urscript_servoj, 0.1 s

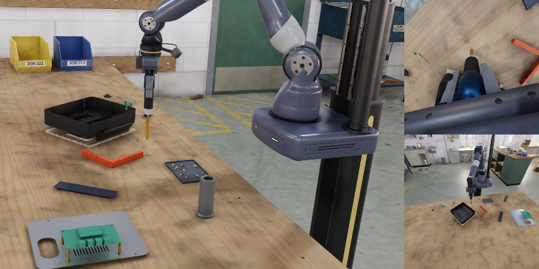R joints 33 41 86 0 54 -12, 453 -252 172, 0 0 -100, 35 94 0, 34. Torso joints 528. Base. Camera 1024 1420 664, -39 -86 -33, -92 39 8
servoj([0.5708, 0.7090, 1.4959, 0.0029, 0.9435, -0.2157])
rq_move(176)
set_torso([0.528])
set_base([0.000, 0.000, 0.0000])

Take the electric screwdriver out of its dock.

servoj([0.5708, 0.7096, 1.4974, 0.0033, 0.9412, -0.2162])
rq_move(255)
